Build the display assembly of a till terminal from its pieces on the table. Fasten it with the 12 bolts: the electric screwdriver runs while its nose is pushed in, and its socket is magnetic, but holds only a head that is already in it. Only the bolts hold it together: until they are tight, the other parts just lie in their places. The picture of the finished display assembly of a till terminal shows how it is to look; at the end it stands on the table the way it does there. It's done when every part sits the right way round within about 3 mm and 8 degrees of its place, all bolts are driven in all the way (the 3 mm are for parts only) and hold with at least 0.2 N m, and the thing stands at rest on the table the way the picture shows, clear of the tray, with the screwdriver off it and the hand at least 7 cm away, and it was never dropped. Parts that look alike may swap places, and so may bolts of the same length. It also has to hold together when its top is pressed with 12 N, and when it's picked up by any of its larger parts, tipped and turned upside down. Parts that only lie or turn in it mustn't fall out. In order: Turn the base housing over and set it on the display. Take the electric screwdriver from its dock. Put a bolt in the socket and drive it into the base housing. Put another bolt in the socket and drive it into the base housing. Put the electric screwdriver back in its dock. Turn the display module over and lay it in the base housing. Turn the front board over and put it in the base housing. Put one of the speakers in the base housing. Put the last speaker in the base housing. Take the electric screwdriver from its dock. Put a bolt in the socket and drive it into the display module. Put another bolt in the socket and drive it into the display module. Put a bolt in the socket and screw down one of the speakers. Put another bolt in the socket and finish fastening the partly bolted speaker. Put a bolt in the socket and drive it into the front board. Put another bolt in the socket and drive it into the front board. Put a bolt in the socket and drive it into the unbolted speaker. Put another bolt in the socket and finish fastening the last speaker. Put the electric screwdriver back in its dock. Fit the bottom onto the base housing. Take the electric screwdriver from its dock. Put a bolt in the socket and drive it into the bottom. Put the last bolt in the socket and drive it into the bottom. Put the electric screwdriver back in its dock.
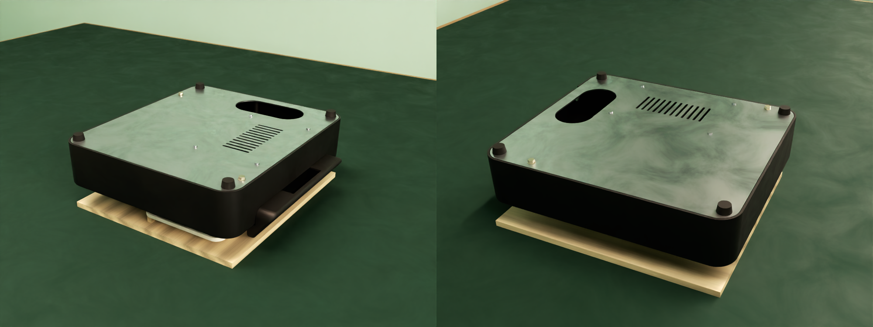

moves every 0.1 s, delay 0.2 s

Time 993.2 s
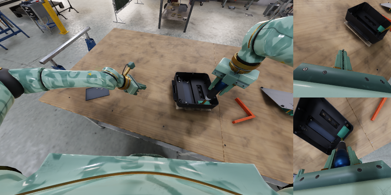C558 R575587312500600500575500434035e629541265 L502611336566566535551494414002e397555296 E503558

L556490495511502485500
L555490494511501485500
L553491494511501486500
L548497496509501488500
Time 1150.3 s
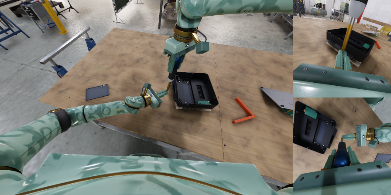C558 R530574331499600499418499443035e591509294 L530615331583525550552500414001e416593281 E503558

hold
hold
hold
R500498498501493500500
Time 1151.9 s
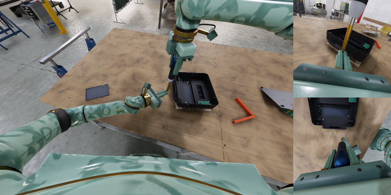C558 R529574330500600500527500404035e594521296 L530615330583525550552500414002e415593281 E503558

R500500498500465500500
R500499500499472500500
R500499500499486500500
R500499499500496500500
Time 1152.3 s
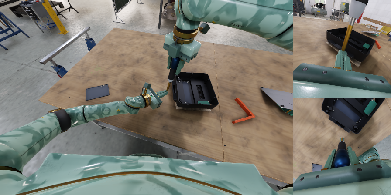C558 R529574330500600500570500429035e594526297 L530615330583525550552500414001e415593281 E503558

hold
hold
hold
hold
hold
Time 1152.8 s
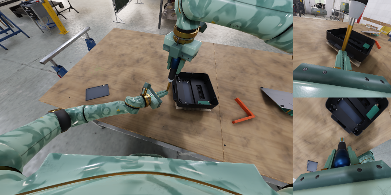C558 R530574330499600500575500434035e594527297 L530615330583525550552500414001e415593281 E503558

hold
hold
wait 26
L500500500500500500515
L500500500500500500508
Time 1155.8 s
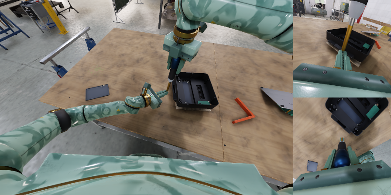C558 R530574330500600500575500434035e594527297 L530615330583525550552500414002e415593281 E503558

hold
L500499499
hold
hold
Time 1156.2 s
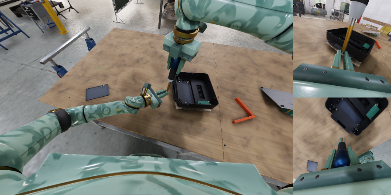C558 R530575330500600500575500434035e594527297 L530615331583525550552500414010e416593281 E503558

hold
R499495499
R500491499
R504486498
R511484496 L499499498500500500497
R524488492 L494497495
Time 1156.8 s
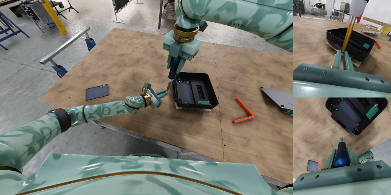C558 R529573330500600500575500434035e594526297 L530615331583525550552500414010e416593281 E503558

R536495489 L488494491500500500490
R542504487 L481491487
R541512488 L475488483
R531519490 L477488485
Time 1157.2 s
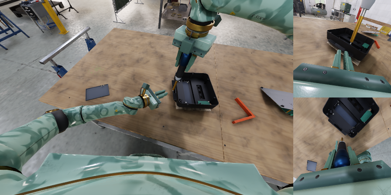C558 R539569327499600500575501434035e602524292 L527613329583525550552500414010e413592280 E503558

R520523493 L484491490
R510520496 L491495495
R503514499
R499507499
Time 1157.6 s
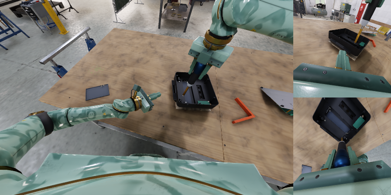C558 R552577323499600500575500434035e613530285 L518609323583525550552500415000e403589277 E503558

hold
hold
hold
hold
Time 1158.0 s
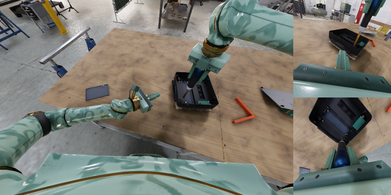C558 R553581323500600500575500434035e614533284 L517609323583525550552500414000e402589277 E503558

hold
hold
hold
hold
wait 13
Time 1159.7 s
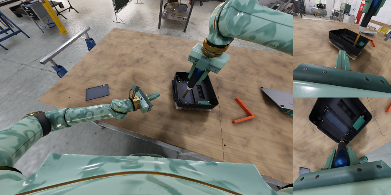C558 R553581323500600500575500434035e614533284 L518609323583525550552500414000e402589277 E503558

hold
hold
hold
hold
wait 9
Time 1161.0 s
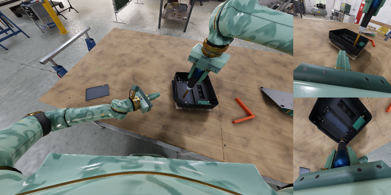C558 R553581323500600500575500434035e614533284 L518609323583525550552500414000e402589277 E503558

hold
hold
hold
hold
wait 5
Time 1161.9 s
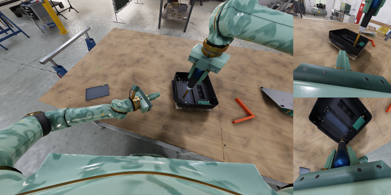C558 R553581323500600500575500434035e614533284 L518609323583525550552500414000e402589277 E503558

hold
hold
hold
hold
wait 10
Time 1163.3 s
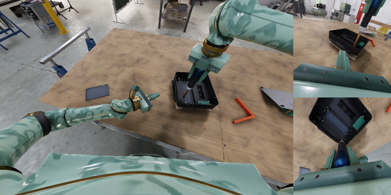C558 R553581323500600500575500434035e614533284 L518609323583525550552500414000e402589277 E503558

hold
hold
hold
hold
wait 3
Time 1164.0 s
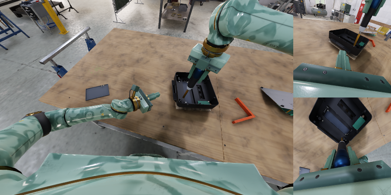C558 R553581323500600500575500434035e614533284 L518609323583525550552500414000e402589277 E503558

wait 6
R500500500
R500503500
R500504500
R500504500
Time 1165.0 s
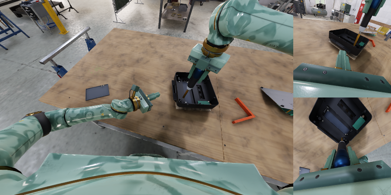C558 R553581323500600500575500434035e614533284 L518609323583525550552500414000e402589277 E503558

R500504500
R500504500
R500504500
R500504499
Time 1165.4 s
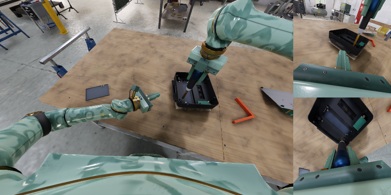C558 R553584323499600500575500434035e614535284 L518609323583525550552500414000e402589277 E503558

R500504499
R499504499
R499504499
hold
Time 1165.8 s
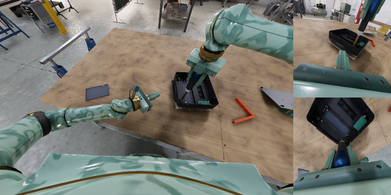C558 R553586323500600500575500434035e614536284 L518609323583525550552500414000e402589277 E503558

R500498499
R500499500
hold
hold
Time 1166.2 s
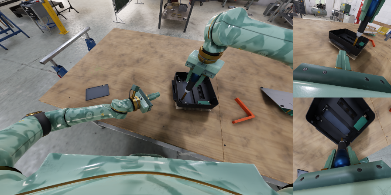C558 R553587323500600500575500434035e614537284 L518609323583525550552500414000e402589277 E503558

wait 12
R500500499
R500502499
R500504499
hold
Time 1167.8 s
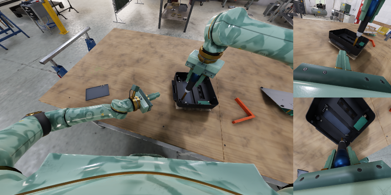C558 R553587323500600500575500434035e614537285 L518609323583525550552500414000e402589277 E503558

R500503500
R500504500
hold
hold
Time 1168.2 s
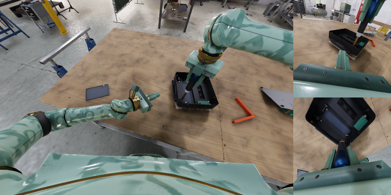C558 R553588323500600500575500434035e614537285 L518609323583525550552500414000e402589277 E503558

R500504499
hold
hold
R500504500
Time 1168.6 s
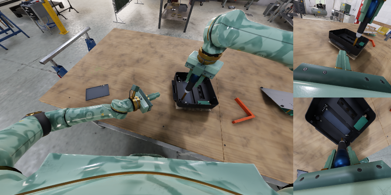C558 R553588323500600500575500434035e614537285 L518609323583525550552500414000e402589277 E503558

hold
hold
R500505499
hold
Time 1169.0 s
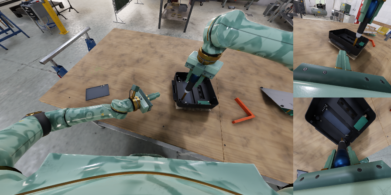C558 R553588323500600500575500434035e614538285 L518609323583525550552500414000e402589277 E503558

hold
hold
hold
hold
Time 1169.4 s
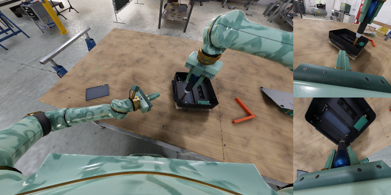C558 R553588323500600500575500434035e614538285 L518609323583525550552500414000e402589277 E503558

hold
Re501499499
hold
R500505500
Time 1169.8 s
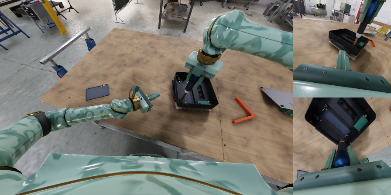C558 R553589323500600500575500434035e614538285 L518609323583525550552500414000e402589277 E503558

hold
hold
hold
hold
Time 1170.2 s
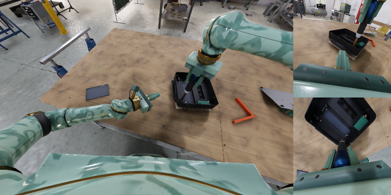C558 R553589323500600500575500434035e614537285 L518609323583525550552500414000e402589277 E503558

hold
hold
hold
hold
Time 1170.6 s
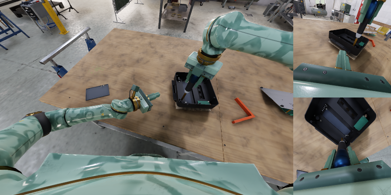C558 R553589323500600500575500434035e614537285 L518609323583525550552500414000e402589277 E503558

hold
R500505499
hold
hold
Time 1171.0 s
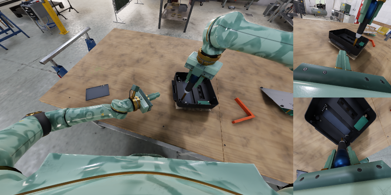C558 R553589323500600500575500434035e614537285 L518609323583525550552500414000e402589277 E503558

hold
hold
hold
R500504500
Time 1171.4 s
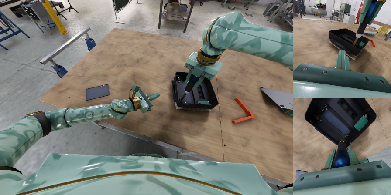C558 R553589323500600500576500435035e614537285 L518609323583525550552500414000e402589277 E503558

hold
R500505500
hold
hold
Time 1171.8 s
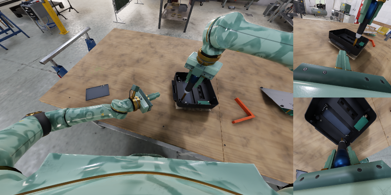C558 R553589323500600500576500435035e614537285 L518609323583525550552500414000e402589277 E503558

hold
L503499501
L507498502500501500500
L516496505
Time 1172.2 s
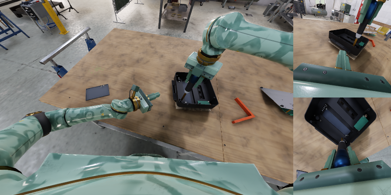C558 R553589323500600500575500434035e614537285 L518609323583525550552500414000e402589277 E503558

L527494508500502500500
L538493510500503500500
L545493511500504501500
L544497513500504501500
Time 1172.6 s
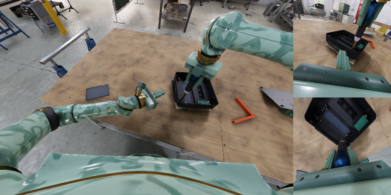C558 R553589323500600500575500434035e614537285 L526607325584524548550500413000e408589282 E503558

L539504514
L528511511499502500500
L518514508
L509513505
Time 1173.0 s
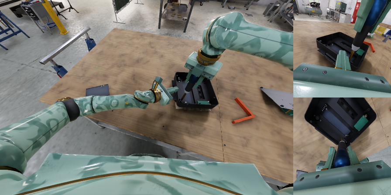C558 R553589323500600500575500434035e614537285 L544607331586525544546501411000e424587291 E503558

L504509501
L500505500
hold
hold
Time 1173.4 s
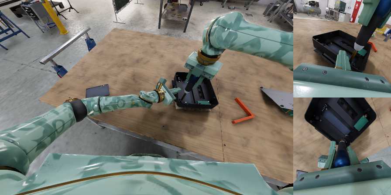C558 R553589323500600500575500434035e614537285 L548612332587525543545500411000e430589291 E503558

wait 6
L501503500
L501505500
L500505500
L500506500
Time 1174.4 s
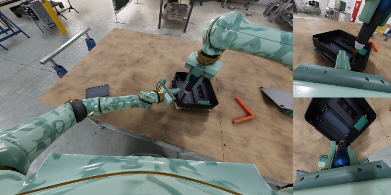C558 R553589323500600500575500434035e614537285 L548613332586525544545500411000e430589290 E503558

hold
L500505500
L500504500
hold
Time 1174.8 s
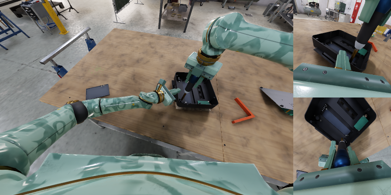C558 R553589323500600500575500434035e614537285 L548613332587524544545500411000e431590290 E503558

hold
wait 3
Le499494506
hold
hold
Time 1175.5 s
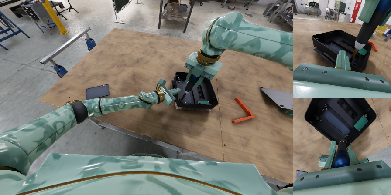C558 R553589323500600500575500434035e614537285 L548613332587524544545500411000e431590290 E503558

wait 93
R500504500
R500503500
R500502500
R500499501
R500495501
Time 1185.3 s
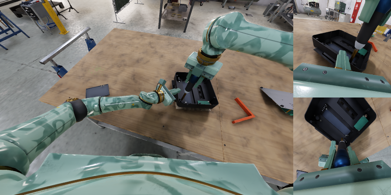C558 R553589323500600500575500434035e614537285 L548613332587524544545500411000e431589291 E503558

R500490500
R500481500 L499503500
R501472499 L498501500
R507468499 L496495499
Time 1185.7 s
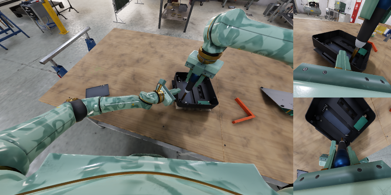C558 R553587323500600499575500434035e614536285 L548612332587524544545500411000e430588291 E503558

R515468499 L491488497
R526472497 L483481495497499502500
R537478496 L474479494494498504500
R546484496 L465480494490497506500
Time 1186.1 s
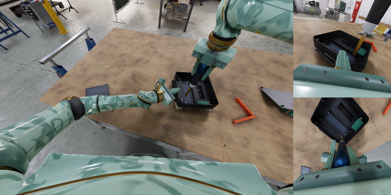C558 R556575323499600500575500434035e616528282 L546610331586525544545500411000e428586292 E503558

R550486497 L458484495487496507500
R552488496 L452489495484495508500
R553489495 L448493495483495509500
R552488495 L446493496482494509500
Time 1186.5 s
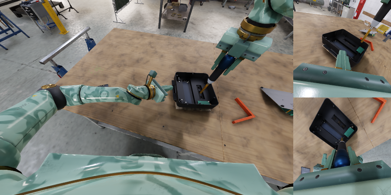C558 R574567321499600500575501434035e624526271 L532602329582537543549492413000e415573298 E503558

R550487495 L446492496482494509500e464452495
R549486496 L445491496483493510500
R550486497500500500500 L445492495483493510500
R550486497 L446493495484492511500
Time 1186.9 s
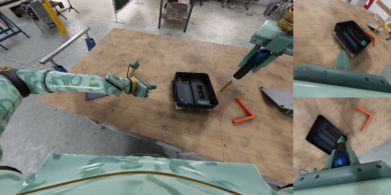C558 R596562320499600500575501434035e631527260 L509599328573557538558478422000e398554297 E503558

R551486497 L446493495485491511500
R552487496 L446491496485490511500
R552487496 L446490495485490511500
R551487497e500493496 L446490493485490512500
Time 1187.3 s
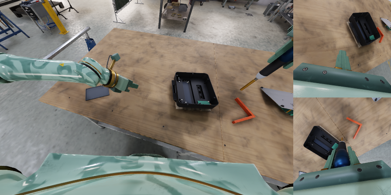C558 R617557318498600500575501434035e634527253 L486596326559575531571471436000e386537290 E503558

R550486498 L446491493485490512500e483485476
R548486497e497487503 L446490495486489512500
R544489498 L447491496487488513500e488492481
R534489499e495488507 L446488498489488513500
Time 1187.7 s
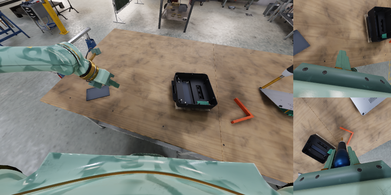C558 R638553318498600500575502434035e634527252 L463593325542588522584472453000e377529280 E503558

R523494499 L444491496489488514500e490497483
R513495499500500499500e497493503 L443488496490487514500
R506499499 L444490495490487514500e493498486
L450488496491489512500
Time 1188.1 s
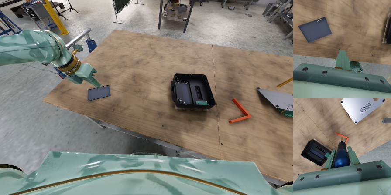C558 R653552319498600500575502434035e633526256 L441592324522597512594482472000e372529273 E503558

L458492495492491510500
L471493497495493508500
L482496497497495506500
L491498498498498503500
